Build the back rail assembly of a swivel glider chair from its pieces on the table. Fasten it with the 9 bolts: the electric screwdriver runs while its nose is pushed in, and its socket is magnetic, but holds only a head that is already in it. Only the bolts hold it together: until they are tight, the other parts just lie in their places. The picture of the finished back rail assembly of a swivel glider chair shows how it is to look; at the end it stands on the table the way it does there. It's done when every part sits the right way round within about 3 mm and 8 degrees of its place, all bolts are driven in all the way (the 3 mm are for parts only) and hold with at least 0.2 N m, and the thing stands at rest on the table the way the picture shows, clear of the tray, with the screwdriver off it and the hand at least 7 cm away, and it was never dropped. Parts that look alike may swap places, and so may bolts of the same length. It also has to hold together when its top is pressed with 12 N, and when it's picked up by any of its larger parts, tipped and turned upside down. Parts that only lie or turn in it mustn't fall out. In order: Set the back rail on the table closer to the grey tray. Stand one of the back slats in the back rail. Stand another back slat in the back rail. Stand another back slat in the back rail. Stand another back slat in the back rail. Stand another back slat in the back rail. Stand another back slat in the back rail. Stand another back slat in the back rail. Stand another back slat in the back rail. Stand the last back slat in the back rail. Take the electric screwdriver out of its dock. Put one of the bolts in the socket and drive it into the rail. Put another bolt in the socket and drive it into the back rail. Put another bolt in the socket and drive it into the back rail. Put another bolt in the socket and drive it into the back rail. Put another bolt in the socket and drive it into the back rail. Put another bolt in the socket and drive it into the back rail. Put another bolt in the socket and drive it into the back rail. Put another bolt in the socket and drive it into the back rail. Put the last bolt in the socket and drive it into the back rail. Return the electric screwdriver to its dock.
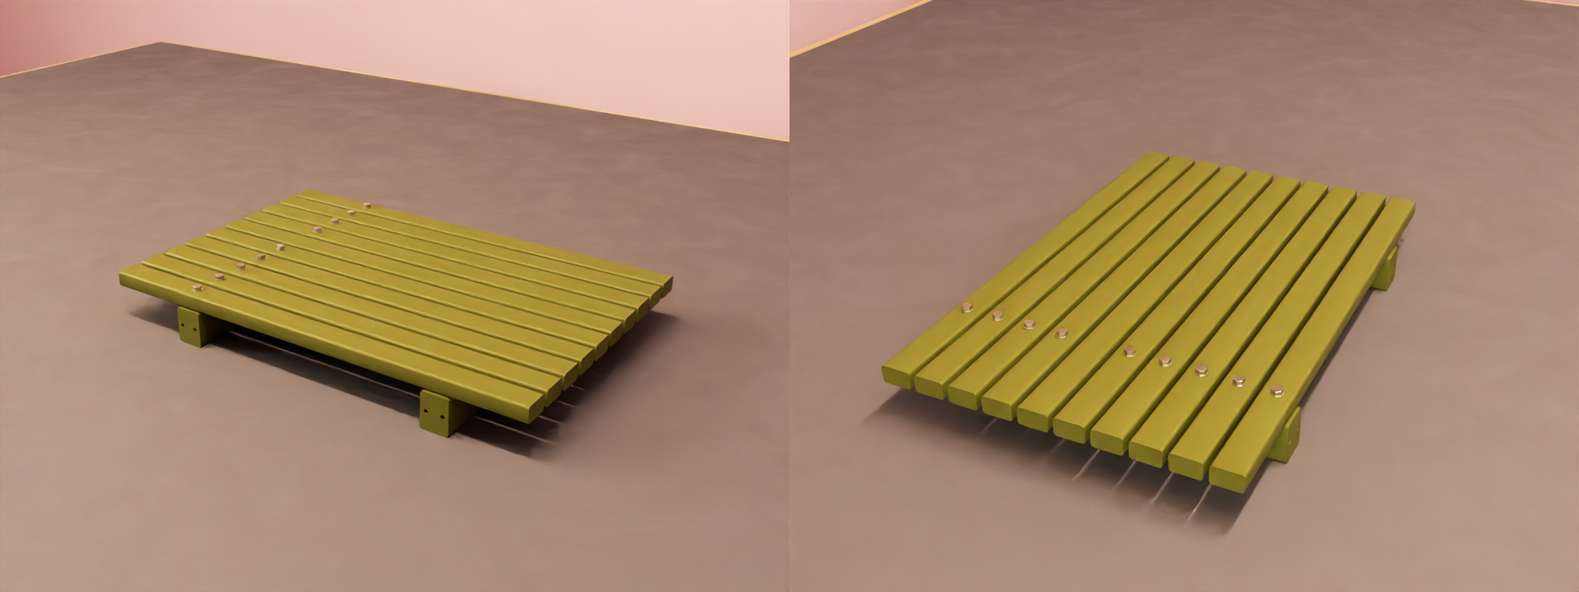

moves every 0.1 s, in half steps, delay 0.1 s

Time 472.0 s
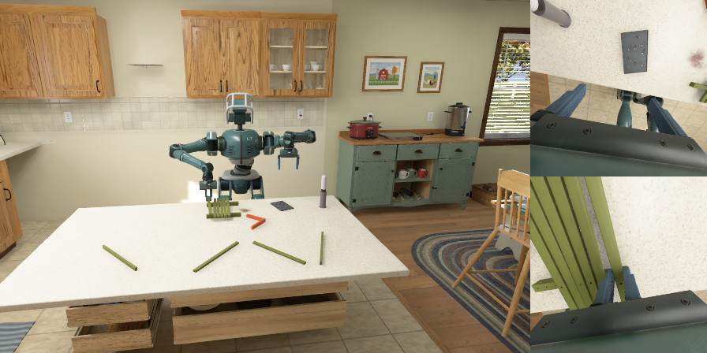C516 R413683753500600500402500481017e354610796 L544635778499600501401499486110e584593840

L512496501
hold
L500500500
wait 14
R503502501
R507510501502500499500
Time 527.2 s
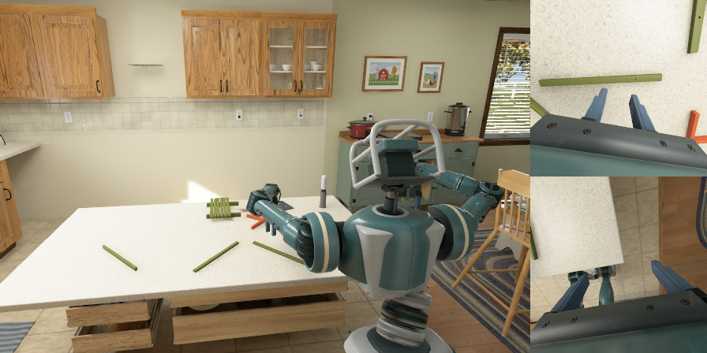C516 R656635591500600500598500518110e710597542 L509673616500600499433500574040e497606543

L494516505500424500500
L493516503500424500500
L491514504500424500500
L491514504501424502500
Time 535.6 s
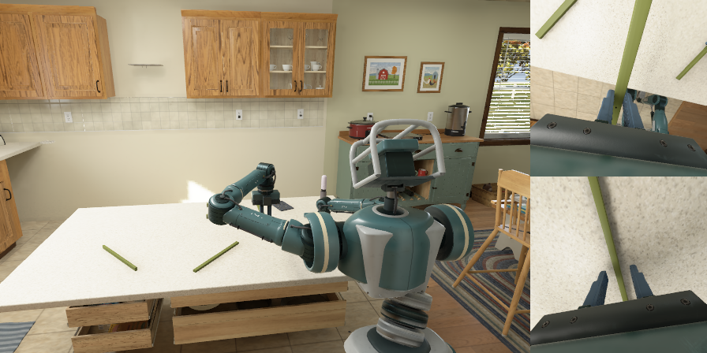C516 R572692618500600501598500481040e625623567 L502635567500600499599500515017e466595504

hold
hold
R500500500500500500460
hold
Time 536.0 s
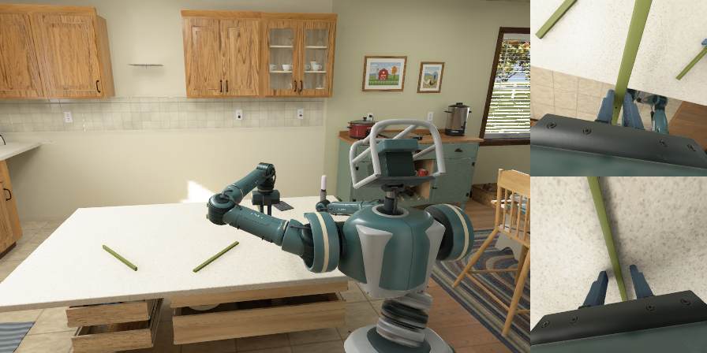C516 R572694618501600501598500481039e625623566 L502635567500600499599500515017e466595504

R500500500
hold
hold
hold
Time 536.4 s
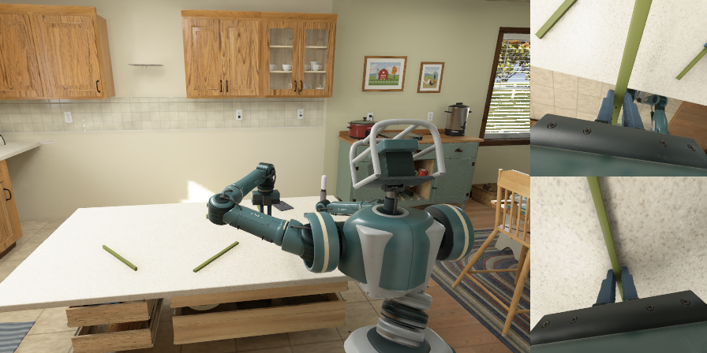C516 R572694618501600501598500481010e625623566 L502635567500600499599500515017e466595504

hold
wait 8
R500488500
R501472502
R516448497
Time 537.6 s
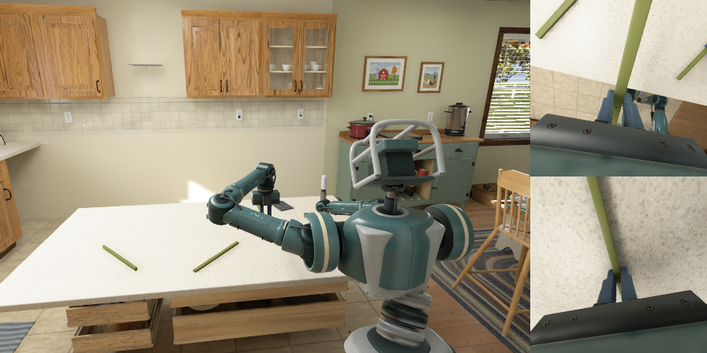C516 R572691618501600501598500481010e625622567 L502635567500600499599500515017e466595504

R537428485500496500500
R564424475500492500500
R583432469498490501500
R594440470497490499500
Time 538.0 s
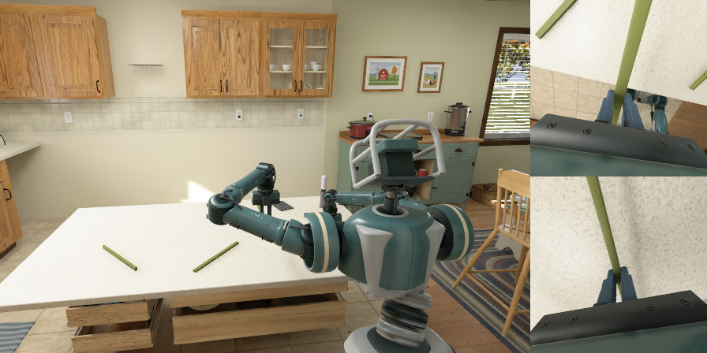C516 R584677614500600501599500485010e646612571 L502635567500600499599500515017e466595504

R596446474497490499500
R596448474497488499500
R596448469498488501500
R598448468500490500500e599466472 L500500500503502501500
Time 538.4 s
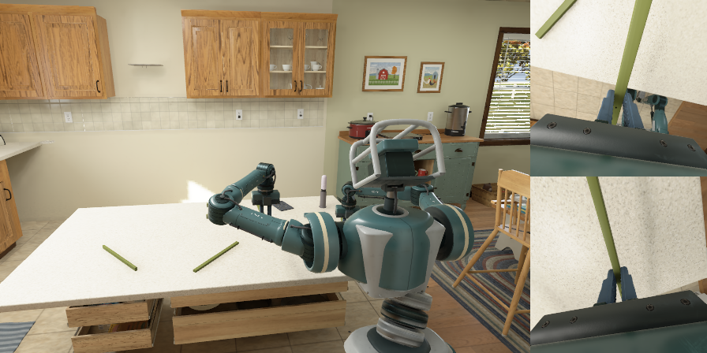C516 R604666608500600501600500493010e669606569 L502635567500600499599500515017e466595504

R596450469499490498500
R593448468497488499500 L499500498500500500500
R593444468497488499500 L500500500
R594442470499488498500
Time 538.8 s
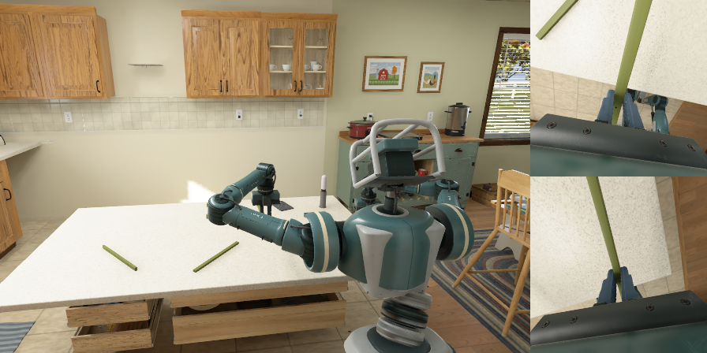C516 R624654601500600501600500501010e688600561 L502635567500600500599500515017e466595503

R594442470499488498500
R593446468497488499500
R592450467498490501500
R582456472500490500500
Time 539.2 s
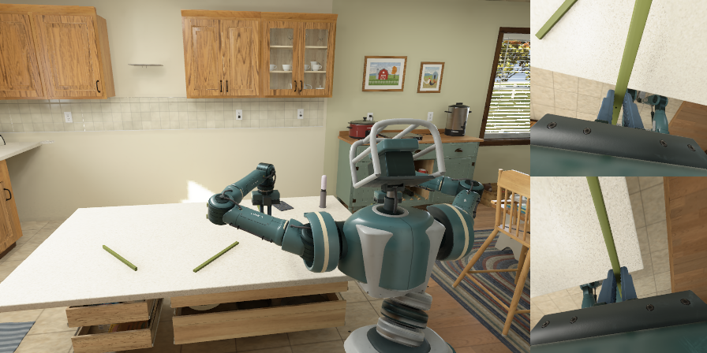C516 R643643595500600501600500510010e703598549 L502635567500600500599500515017e466595503

R569462477499492498500
R551470486499494498500
R533480491499496498500
R518488496
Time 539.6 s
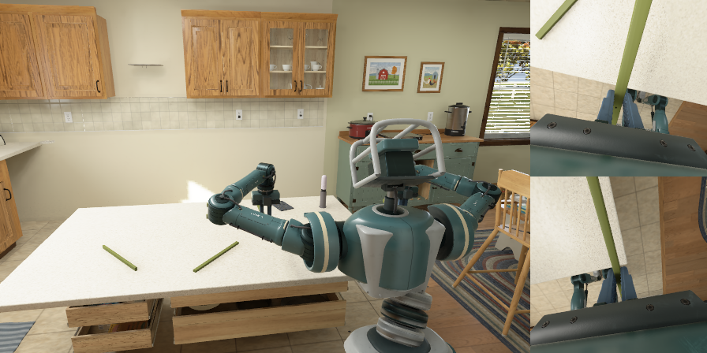C516 R654636591500600500599500514010e709598542 L502635567500600500599500515017e466595503

hold
hold
R500500500
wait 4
B500499500
B499496500
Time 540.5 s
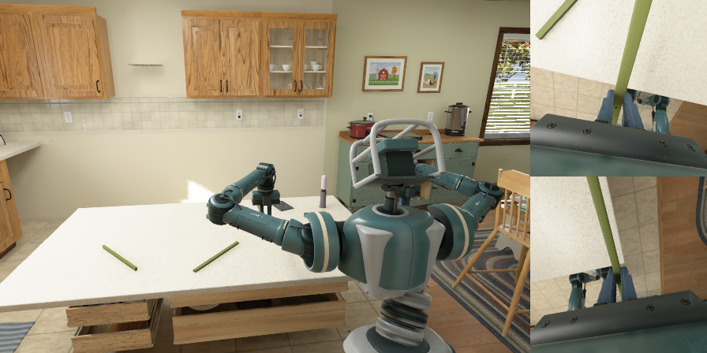C516 R655636591501600500599499514010e710598542 L503635567500600500599500515017e466595503

B499493501
L502498499 B499490502
B498487502
B498484502
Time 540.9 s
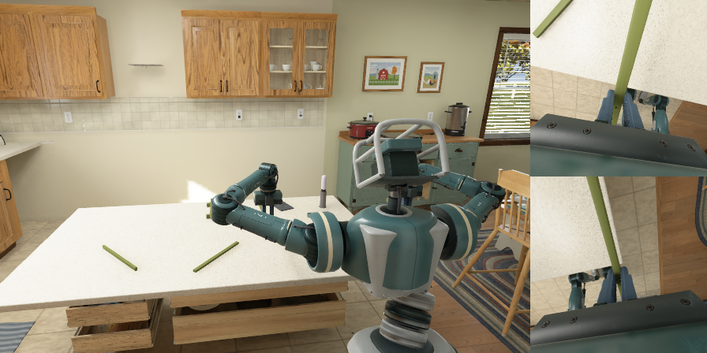C516 R660636591501600500599499515010e713598543 L507635567500600500599500515017e470595503

B497482502
B497480502
B497477503
B497475503
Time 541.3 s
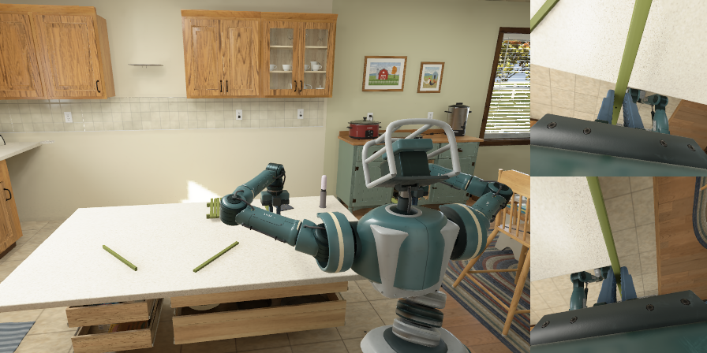C516 R668636592501600500599499516010e722598543 L515635566500600500599500516017e478595502

B496472503
B496470503
B496468504
B495467504
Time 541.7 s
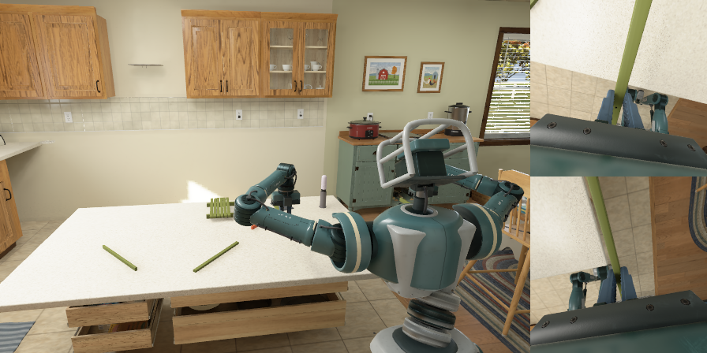C516 R678636593501600500599499517010e734598545 L526635566500600500599500517017e491595501

B495466505
B495464505
B495462505
B495461504
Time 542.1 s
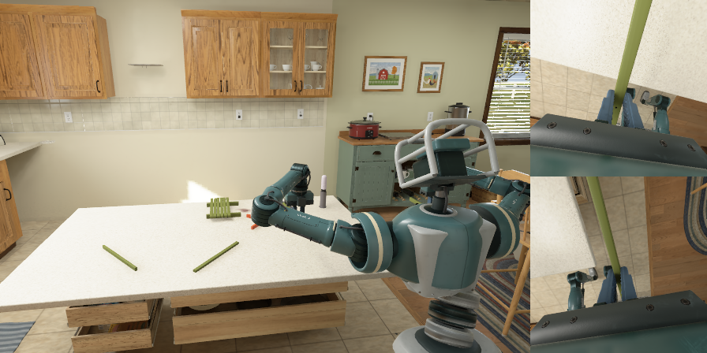C516 R694636594501600500598499518010e748598547 L542635565500600500598500518017e505595500

B494460505
B494460505
B494460505
B495459505
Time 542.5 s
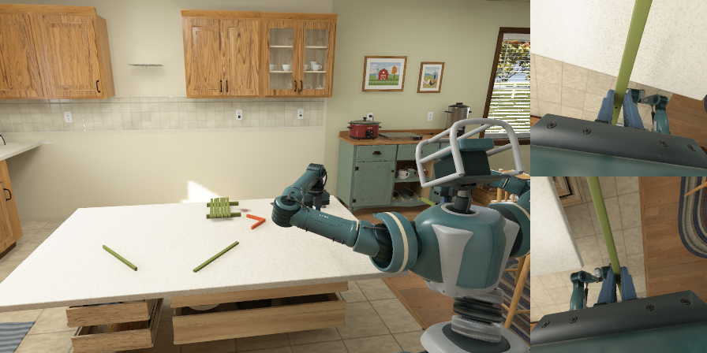C516 R707636595501600500598499519010e764598549 L556635564500600500598500520017e522595499

B495459505
B495459505
B494460505
B494460505
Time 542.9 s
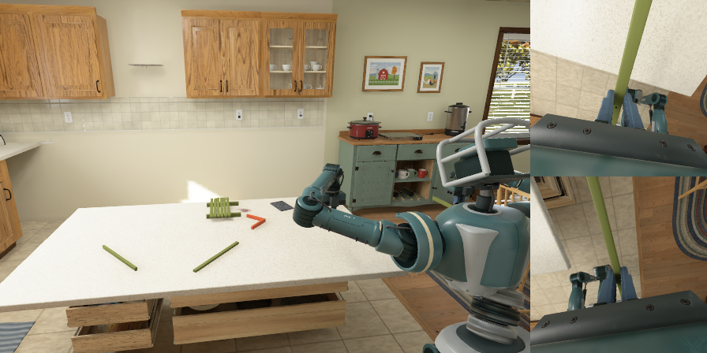C516 R723636598501600500598499521010e781598552 L572635564500600500598500521017e540595498

B494461504
B495463504
B495464505
B495465505
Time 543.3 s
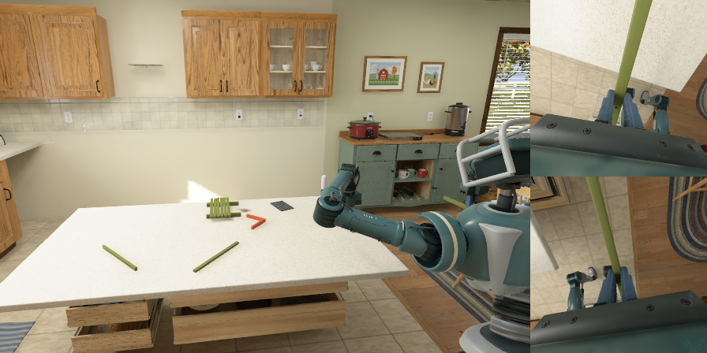C516 R738636599501600500598499522010e796598555 L587635564500600500597500522017e555595497

B495466504
B496468503
B496470504
B496472504
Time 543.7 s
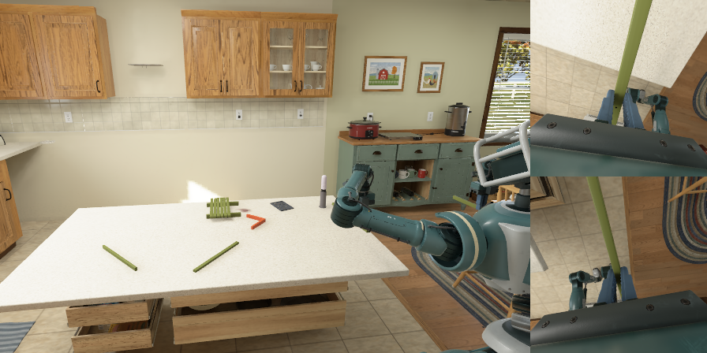C516 R750636601501600500597499523010e809598557 L600635564500600500597500524017e569595497

B496474503
B497476502
B497479502
B498482503
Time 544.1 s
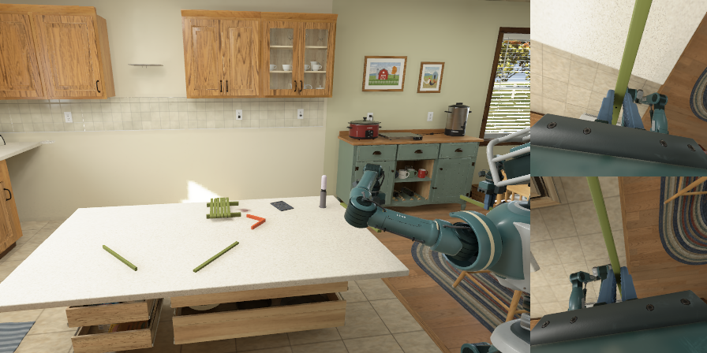C516 R760636603501600500597499524010e818598559 L610635564500600500597500524017e579595497

B498485502
B498487502
B498490501
B499493501
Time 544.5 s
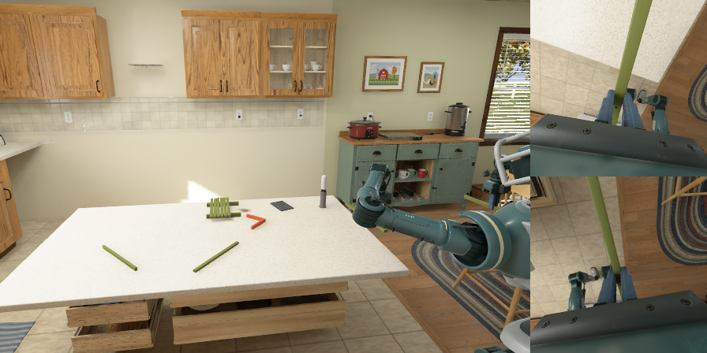C516 R765636604501600500597499525010e824598560 L615635564500600500597500525017e585595497

B500495500
B500498501
B501497503
B504494506
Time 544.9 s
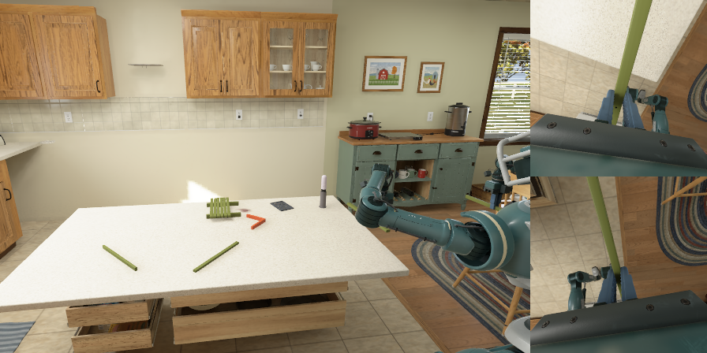C516 R765636604501600500597499525010e825598561 L616635564500600500597500525017e586595497

B508489511
B511486516
B513482520
B515478523
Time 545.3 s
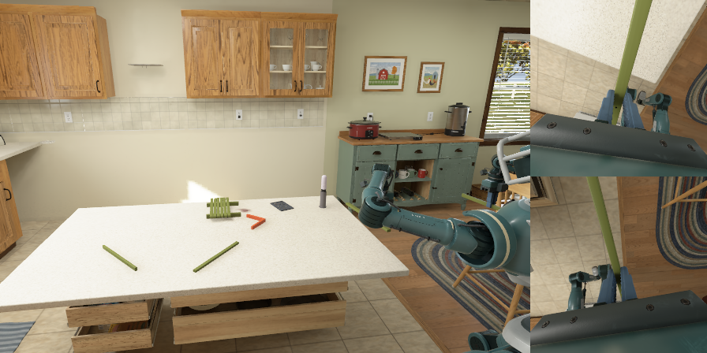C516 R764636612501600500596499529010e825598571 L617635565500600500596500529017e590595497

B518474527
B520472531
B522469534
B524467536
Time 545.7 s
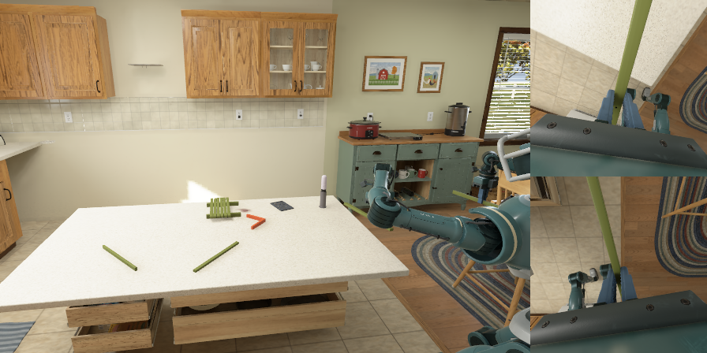C516 R762636626501600500593499537010e826598592 L619635567500600500593500538017e598595496

B526465538
B527464539
B528463541
B528462542
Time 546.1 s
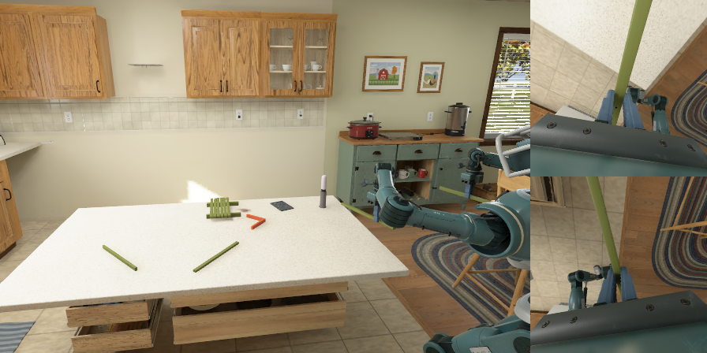C516 R756636645501600500588499548010e824598618 L621635570500600500588500548017e609595497

B528462542
B528462541
B527463541
B526464539
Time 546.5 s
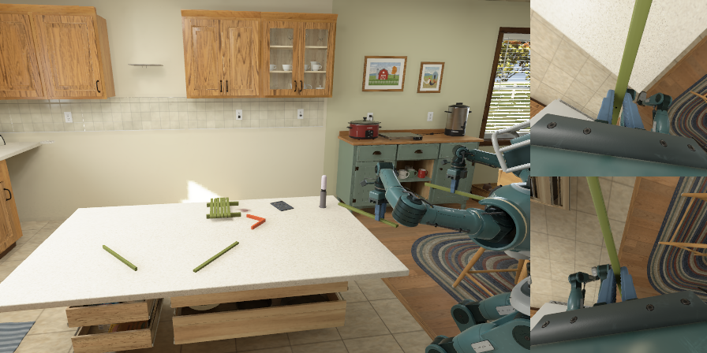C516 R748636665501600500581499558010e819598646 L623635573500600500581500559017e620595500

B525466538
B524468535
B522470533
B520472530
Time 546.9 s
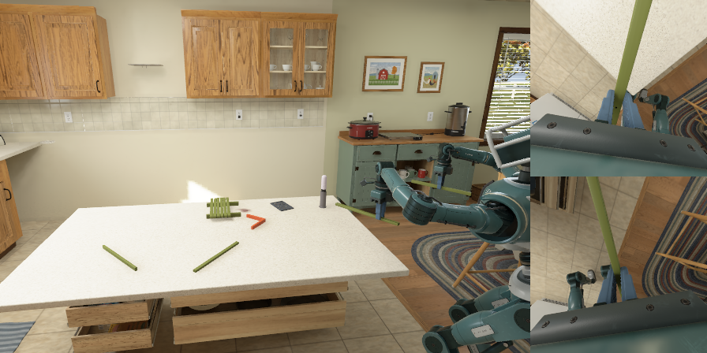C516 R738636682501600501574499568010e811598670 L625635576500600500573500568017e629595503

B517475527
B515479523
B512483519
B510487514
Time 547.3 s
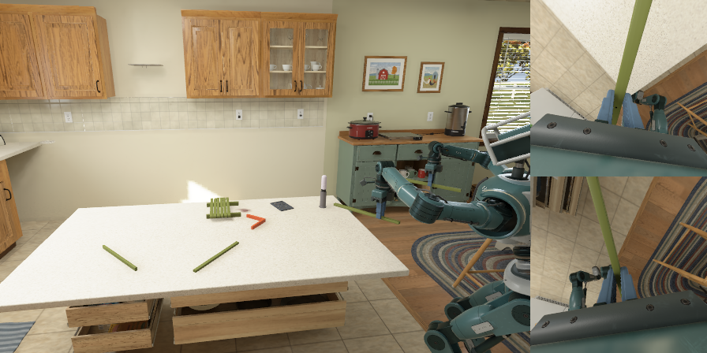C516 R731636691501600501569499572010e805598684 L625635578500600500569500572017e635595505

B507491510
B504495505
hold
B502497500
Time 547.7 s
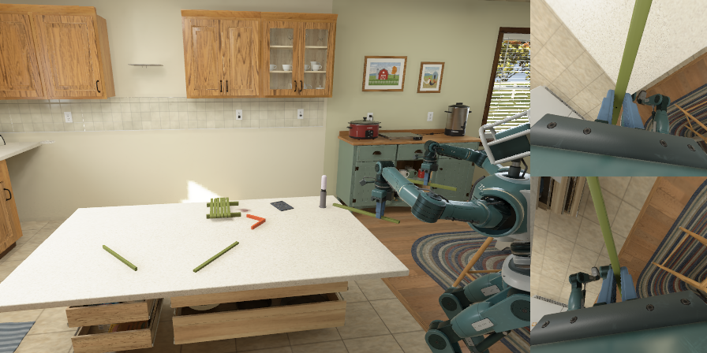C516 R730636693501600501568499573010e803598689 L625635579500600500568500573017e636595506

B506495500
B511492499
R501502502498500501500 B515489499
R500500500 B518486499
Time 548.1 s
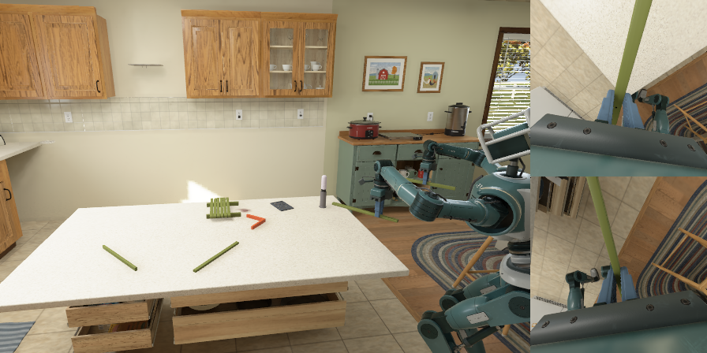C516 R729636699500600500568500573010e802598693 L624635585500600500568500573017e635595511

B521483498
B525480497
B528478498
B531476498
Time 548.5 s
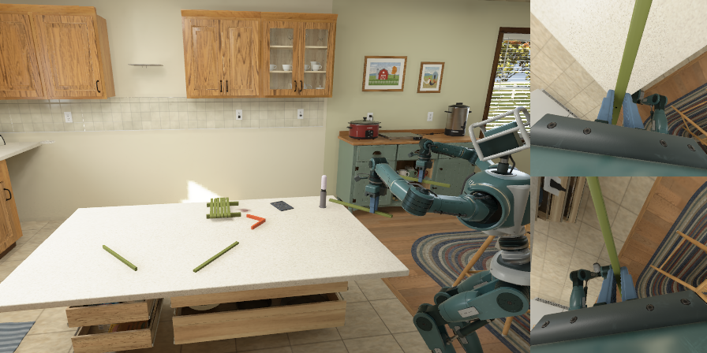C516 R728636711500600500569500573010e801598706 L623635598500600500569500573017e633595525

B534474497
B537471497
B539469497
B541467496
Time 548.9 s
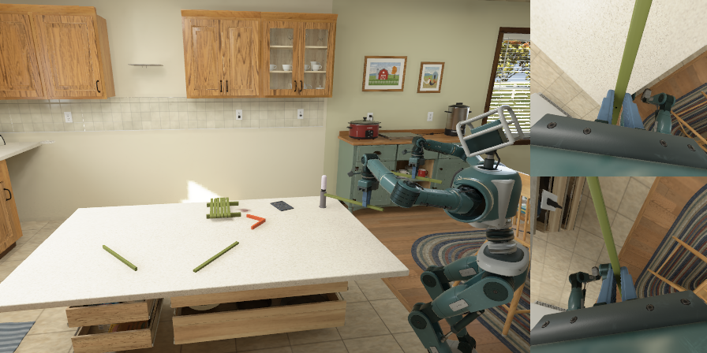C516 R726636730500600500569500572010e799598725 L620635618500600500569500572017e630595545

B544466496
B546464496
B547463496
B549462496
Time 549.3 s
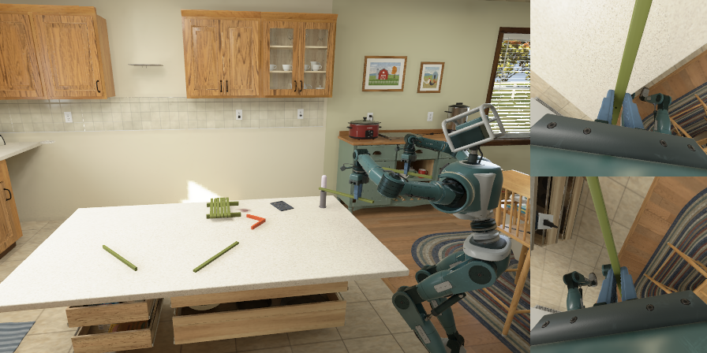C516 R724636758500600500570500571010e798598749 L616635647500600500570500571017e626595571

B550461496
B551460496
B552460495
B552459495
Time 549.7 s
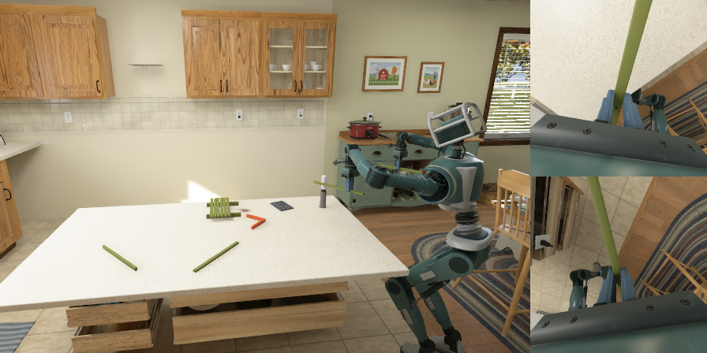C516 R722636786500600500571500570010e796598775 L613635677500600500571500570017e621595600

B553459495
B553459496
B552459496
B551460496
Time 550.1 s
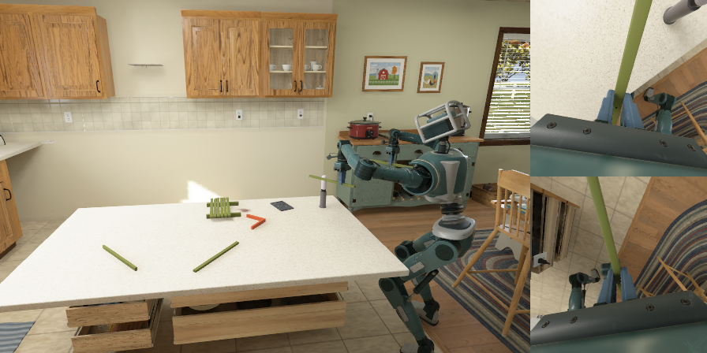C516 R721636814500600500572500569010e794598803 L610635707500600500572500569017e617595630

B550461496
B550461496
B548462496
B546464496
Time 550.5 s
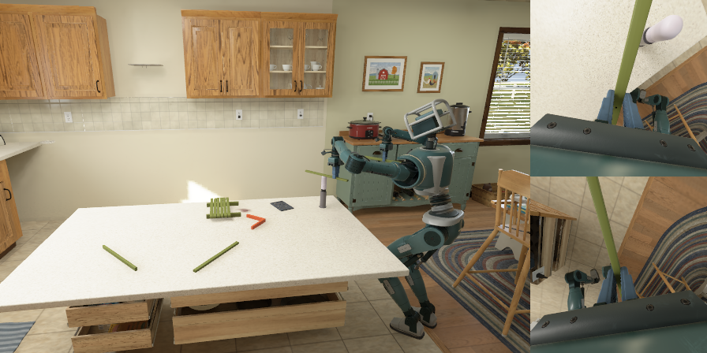C516 R720636838500600500573500568010e793598829 L608635731500600500573500569017e614595658

B544466496
B543467496
B540469496
B538470497
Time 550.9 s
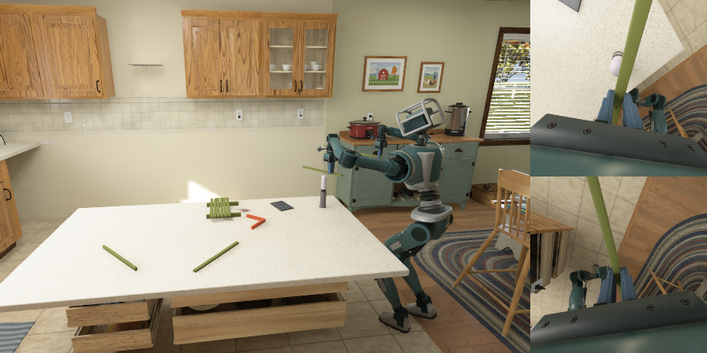C516 R719636861500600500574500568010e792598851 L606635756500600500574500568017e611595682

B534473497
B532475497
B528478497
B526480498
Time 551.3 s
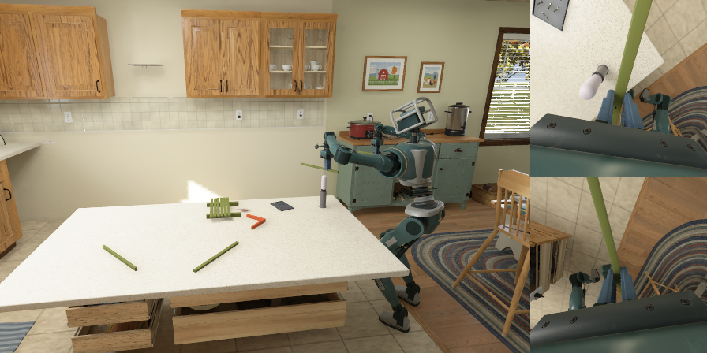C516 R719636879500600500574500567010e792598868 L605635774500600500574500567017e610595701

B522483499
B518486499
B515488499
B512491499
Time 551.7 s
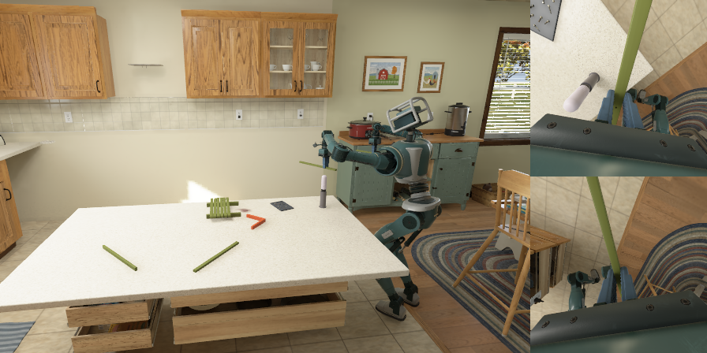C516 R719636889500600500575500567010e791598878 L604635785500600500574500567017e609595712

B508494499
hold
B501499501
B502498503
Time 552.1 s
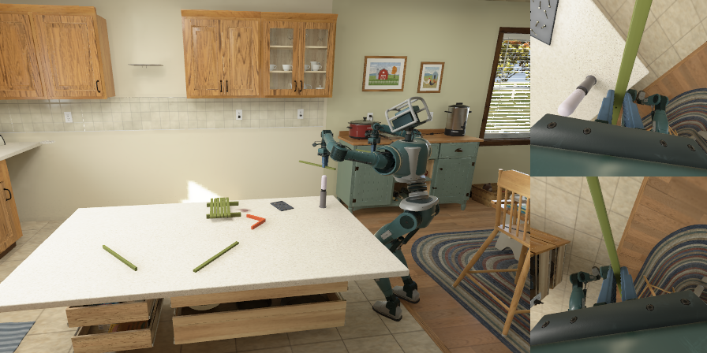C516 R719636892500600500575500567010e791598881 L604635787500600500574500567017e609595714

B504495507
B506492510
B507489514
B509487517
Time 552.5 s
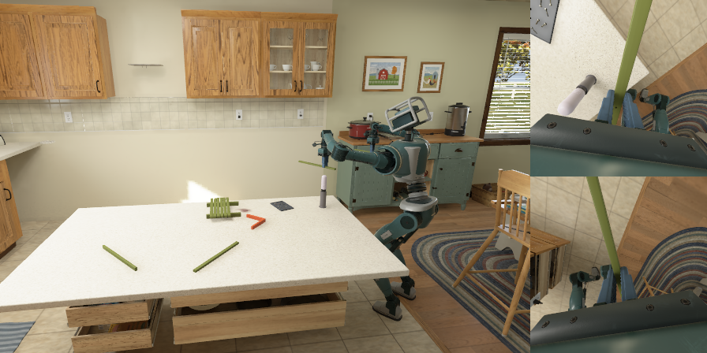C516 R716636895500600500573500569010e789598886 L604635788500600500572500569017e611595714

B511485520
B513483523
B515480526
B516478530
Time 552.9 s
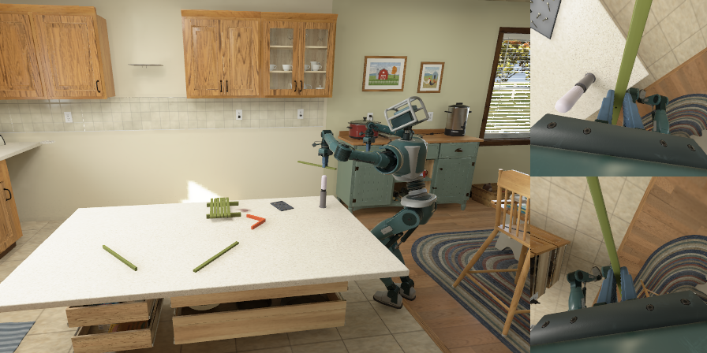C516 R709636902500600500568500573010e782598898 L604635788500600500568500574017e616595715

B518476533
B519475535
B521473538
B522471540
